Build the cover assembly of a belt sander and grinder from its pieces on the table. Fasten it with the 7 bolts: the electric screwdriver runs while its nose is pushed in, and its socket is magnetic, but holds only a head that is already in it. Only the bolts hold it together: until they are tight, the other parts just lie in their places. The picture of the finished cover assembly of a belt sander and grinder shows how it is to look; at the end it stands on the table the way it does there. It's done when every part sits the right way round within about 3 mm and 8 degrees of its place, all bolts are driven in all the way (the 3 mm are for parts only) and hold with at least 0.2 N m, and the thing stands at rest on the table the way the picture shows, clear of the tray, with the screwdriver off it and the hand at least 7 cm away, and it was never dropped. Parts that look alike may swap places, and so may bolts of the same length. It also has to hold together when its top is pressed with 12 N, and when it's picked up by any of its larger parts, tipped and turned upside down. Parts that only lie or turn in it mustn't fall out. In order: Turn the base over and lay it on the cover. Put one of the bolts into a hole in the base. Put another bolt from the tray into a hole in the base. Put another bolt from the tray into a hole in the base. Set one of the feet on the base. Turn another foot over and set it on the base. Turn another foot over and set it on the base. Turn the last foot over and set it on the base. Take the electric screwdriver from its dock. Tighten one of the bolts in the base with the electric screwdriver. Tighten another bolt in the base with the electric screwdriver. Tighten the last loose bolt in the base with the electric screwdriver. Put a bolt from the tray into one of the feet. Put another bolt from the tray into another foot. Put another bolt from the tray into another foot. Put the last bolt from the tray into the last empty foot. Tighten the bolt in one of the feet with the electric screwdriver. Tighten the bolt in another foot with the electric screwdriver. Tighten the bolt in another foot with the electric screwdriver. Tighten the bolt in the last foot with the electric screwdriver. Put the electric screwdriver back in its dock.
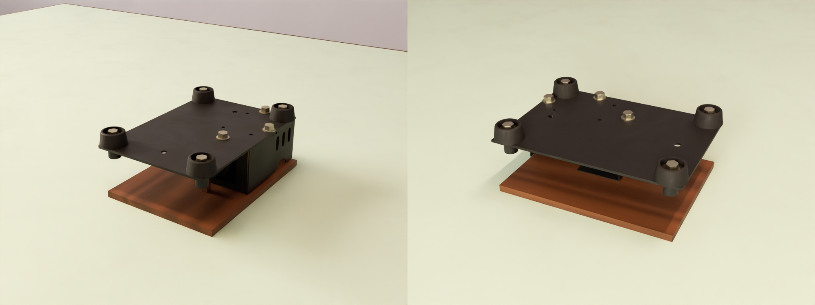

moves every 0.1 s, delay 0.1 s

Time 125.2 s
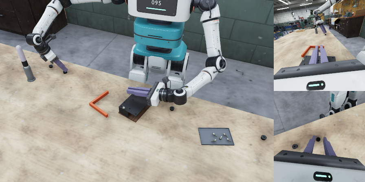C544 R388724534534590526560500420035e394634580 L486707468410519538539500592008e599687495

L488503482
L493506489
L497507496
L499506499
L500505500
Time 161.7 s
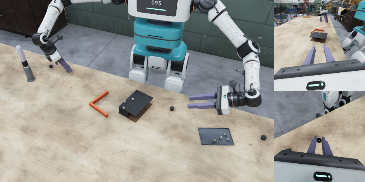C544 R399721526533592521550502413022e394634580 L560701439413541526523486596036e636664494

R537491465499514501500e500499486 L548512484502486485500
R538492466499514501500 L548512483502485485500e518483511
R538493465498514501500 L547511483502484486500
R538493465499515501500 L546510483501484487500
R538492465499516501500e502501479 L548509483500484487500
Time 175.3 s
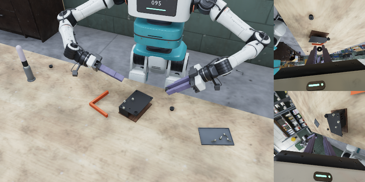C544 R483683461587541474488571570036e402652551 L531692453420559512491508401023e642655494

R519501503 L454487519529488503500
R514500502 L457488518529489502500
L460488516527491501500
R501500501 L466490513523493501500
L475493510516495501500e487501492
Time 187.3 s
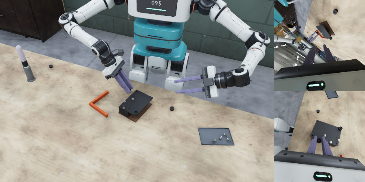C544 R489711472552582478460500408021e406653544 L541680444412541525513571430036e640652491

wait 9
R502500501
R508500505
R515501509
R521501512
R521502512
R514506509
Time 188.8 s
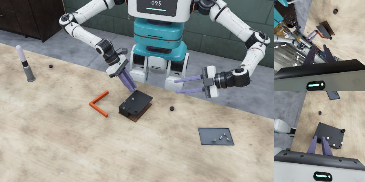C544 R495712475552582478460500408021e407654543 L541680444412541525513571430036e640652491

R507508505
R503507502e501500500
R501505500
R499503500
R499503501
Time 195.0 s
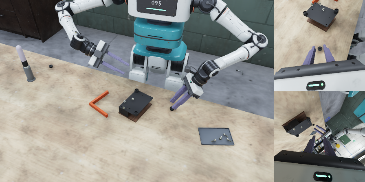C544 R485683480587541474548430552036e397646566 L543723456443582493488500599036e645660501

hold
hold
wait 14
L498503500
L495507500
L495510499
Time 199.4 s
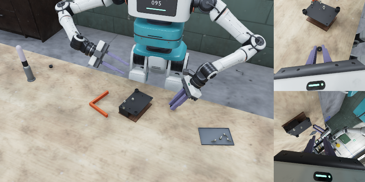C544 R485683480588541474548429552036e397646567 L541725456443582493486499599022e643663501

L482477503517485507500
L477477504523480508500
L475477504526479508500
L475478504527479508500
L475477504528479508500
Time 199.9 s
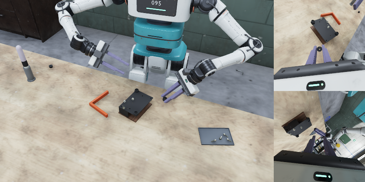C544 R485683480588541474548429552036e397646567 L532714458434575502461464585022e639665498

R501500499 L475477504529480507500
R504500496 L474476505529481506500
R509500491 L474476505530482505500
R513500488 L474476505530483504500
R516500486 L474477505531484504500
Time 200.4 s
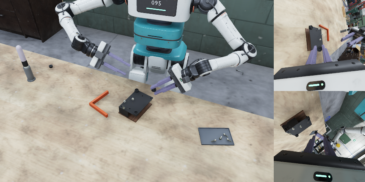C544 R488683478588541474548429552036e397647564 L516700461422561514444422529022e631669493

R516500486 L474476505531484503500
R513500488 L476476504532485502500
R508500493 L477478503531487502500
L479480503528489502500
L484484503521492501500
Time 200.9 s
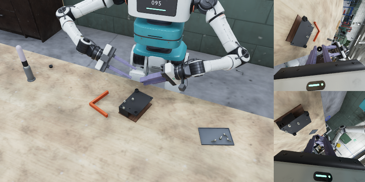C544 R494683472588541474548429552036e400650556 L503687463414546524449421466022e622672489

L489488502514495500500
R500500500 L494494502508497500500
L498498501
hold
hold
hold
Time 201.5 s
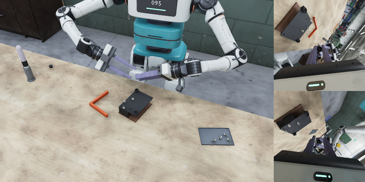C544 R494683472587541474548429552036e400649556 L499683464412541526452429448022e619673487

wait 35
R503500497
R506500493
R508501491
R508501492
R507500493
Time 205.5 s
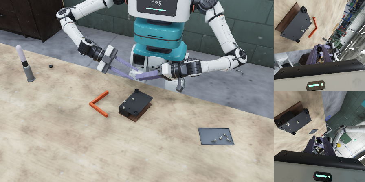C544 R497683469588541474548429552036e401650553 L499683464412541526452429448022e619673487

R506500494
R504500496
hold
hold
R500500500500500500464
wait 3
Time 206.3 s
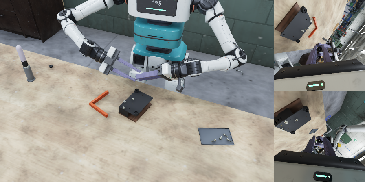C544 R499683467588541474548429552036e402651550 L499683464412541526452429448022e619673487

hold
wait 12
L500500500501500500514
hold
L501500500500500500500
hold
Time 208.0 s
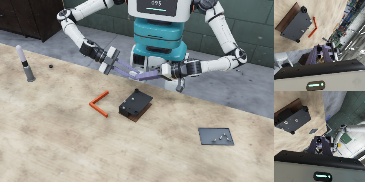C544 R499683467588541474548429551021e402651550 L499683464412541526452429448023e619673487

L500500500
hold
R498500502 L502500498
R493500507 L508500493
R489501509496499502500 L516500487
R487503506488496507500 L523500482
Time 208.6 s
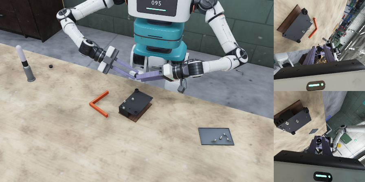C544 R497684469587541473549430552021e402651551 L501683462412541526452429448036e620672487

R488506501481492512500 L530499480
R490508496475489515500 L538498481
R490509493472487518500 L544497484
R490510493472486519500 L546496484
R491510493472486520500 L545496483
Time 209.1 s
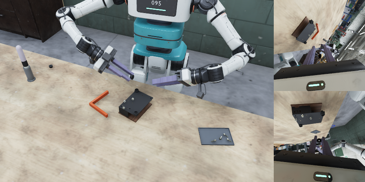C544 R491687468581551470549472583021e400649554 L521682452412541525452429448036e628668490

R490510492472485520500 L542496484
R489509493473484520500e499494497 L537497486
R489509493475483520500 L527499491
R488510493475483521500 L516499495
R488510494476482522500 L507500498
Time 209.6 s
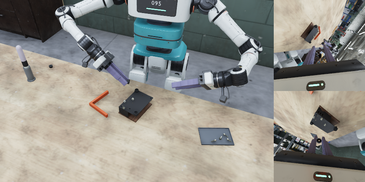C544 R485692464569562464520532593021e400648553 L540680445412540525452429448036e636663492

R489508494477481522500
R490508493478480522500
R490509492478480522500
R489509493479479522500
R489509493480479523500
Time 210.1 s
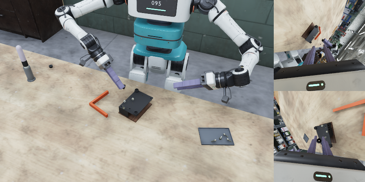C544 R479697460556572458467565568021e400647551 L541680445412541526452429448036e636662493

R489509493481479524500
R489509493482478524500
R489509493483477524500
R489508493484477524500
R489508493485477525500e501493493
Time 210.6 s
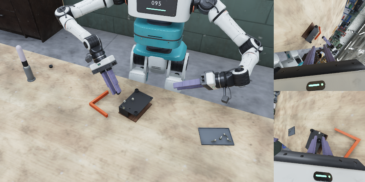C544 R473702457541578453419555521021e401646549 L541680445412541526452429448036e636662493

R489508493486477525500
R488508493488476525500
R489509493489478524500
R493509494491481521500
R498510496494486516500
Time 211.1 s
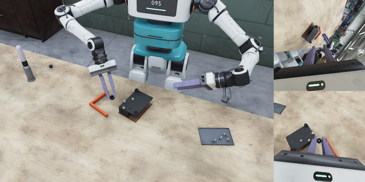C544 R467707453525582448405512473021e402643545 L541680445412541526452429448036e636662493

R502511497497493508500
R504511499499498502500
R503506500
hold
hold
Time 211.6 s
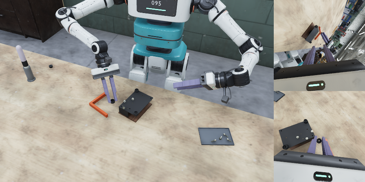C544 R468711452521582447407500463021e403645543 L541680445412541526452429448036e636662493

R500500500
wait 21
R501500500
R506500498
R513500497
R520501495
R524502493
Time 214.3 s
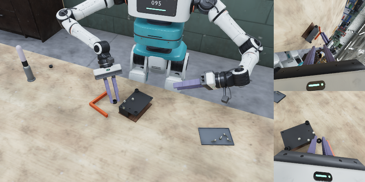C544 R472712451521582447407500463021e405646541 L541680445412541526452429448036e636662493

R520505494
R511508497
R504508499e503501497
R501507500
R500504500
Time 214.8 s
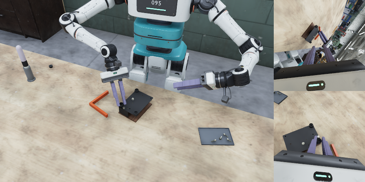C544 R479715449521582447407500463021e409649535 L541680445412541526452429448036e636662493

R500503500
R500501500
R500502500
hold
R500501500500500500514
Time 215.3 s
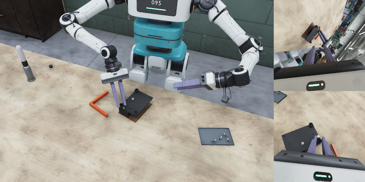C544 R479716449521582447407500463021e410649535 L541680445412541526452429448036e636662493

R500501501500500500508
hold
hold
hold
hold
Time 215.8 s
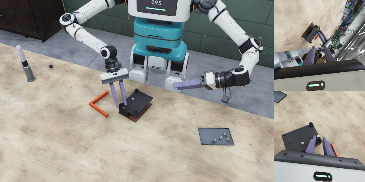C544 R479716449521582447407500463029e409649535 L541680445412541526452429448036e636662493

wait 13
R500498500 L498500500
R500491500 L491501502
R497486502501501500507 L481502504
R489488509504506499500 L469503505
R479494516508512497500 L460503506
R468500524511518495500 L458503508500500500500
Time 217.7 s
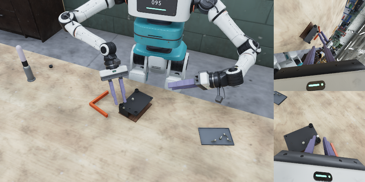C544 R477712451520583448406502467036e408647536 L533681446412541526452429448036e633664491

R461504531512521495500 L461503508
R459505535513523495500e485491526 L470502506e483510494
R460505535513524496500 L481502503
R460505534512525498500 L492501501
R459506534512526498500
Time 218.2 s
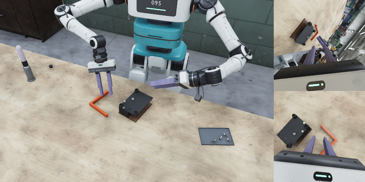C544 R457713467510592461401514507036e400643549 L515682449412541526452429448036e623669487

R458504535511526499500
R457503535510525500500
R458503534510526501500
R459503534509526502500e495490521
R459503534508526503500
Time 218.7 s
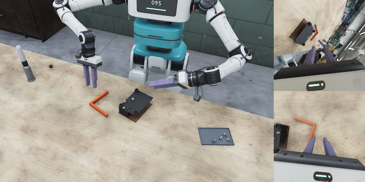C544 R435715486497598478417509555036e396640563 L515682449412541526452429448036e623669487

R459502533507526503500
R458502533507526504500
R459501534506526506500
R460502534505527507500
R460503534505527507500
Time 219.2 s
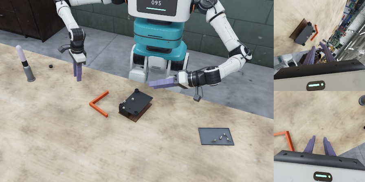C544 R412716504483599496454496589036e394635575 L515682449412540526452429448036e623669487

R459503534504526508500
R460503535503525509500
R459503535503525510500
R459503535502525511500
R460502535501525512500
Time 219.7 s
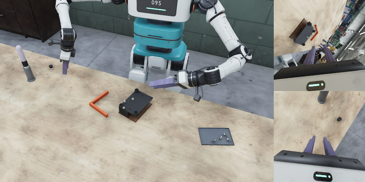C544 R390718523471595513503487599036e394632584 L515682449412540526452429448036e623669487

R460501535500525513500
R460501534500524514500
R462501533500522514500
R466501529499519513500
R473503523499515511500
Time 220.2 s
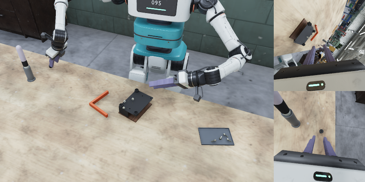C544 R368719542459586530549493587036e395630590 L515682449412540526452429448036e623669487

R486509513500509506500
R496512504500503502500
R500508500
R500502500
hold
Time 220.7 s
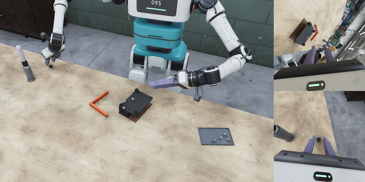C544 R361723549455582536562500578036e395631590 L515682449412541526452429448036e623669487

hold
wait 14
R499502501
R496506502
R495509502
R496511501
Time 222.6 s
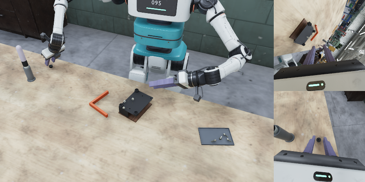C544 R360723549455582536562500579036e395631590 L515682449412540526452429448036e623669487

R498511500
R499510500
R500507500
hold
hold
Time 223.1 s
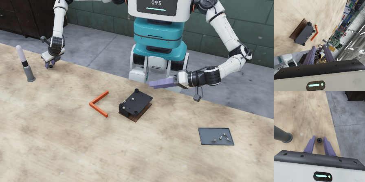C544 R359729549455582536562500579036e395633588 L515682449412541526452429448036e623669487

R500500500500500500464
hold
hold
hold
hold
hold
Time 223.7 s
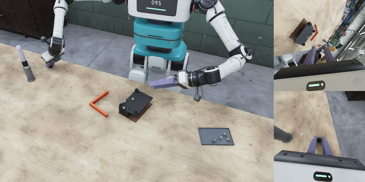C544 R359729549455582536562500579022e395633588 L515682449412541526452429448036e623669487

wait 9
R500498500
R500491500
R503484499499500500500
R514483494497502496500
R526485487495503493500
R536487479494504489500
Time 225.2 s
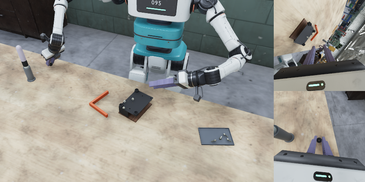C544 R360724549456583535562500578022e395631591 L515682449412541526452429448036e623669487

R542489474493506487500
R545489471492506486500
R546489470492506486500
R548488470492506485500
R549489470492506485500
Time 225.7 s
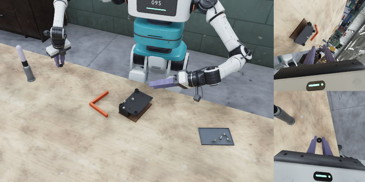C544 R381717536477594526569496573022e395630589 L515682449412541526452429448036e623669487

R549489471493506485500e498499490
R549488473493506485500
R549488473493506485500 L500501500
R548489473494506485500
R548489472494506485500
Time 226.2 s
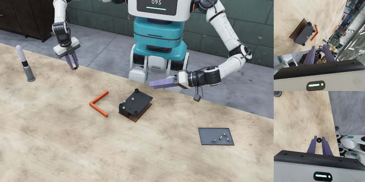C544 R408711520506599513574486566022e394631584 L515682449412540526452429448036e623668487

R549488472494506485500
R549487472495506485500e499502486
R549487472495506484500
R547487472495506484500
R547487473495506484500
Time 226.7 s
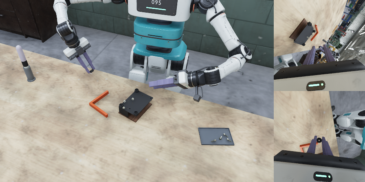C544 R437704503537593500575470559022e394633576 L515683449412541526452429448036e623668487

R547487472495506484500
R547486472495505484500 L499500501
R546485472496505484500 L494500506
R545484471496505484500 L489500511
R545484472496505484500e504510480 L485500514
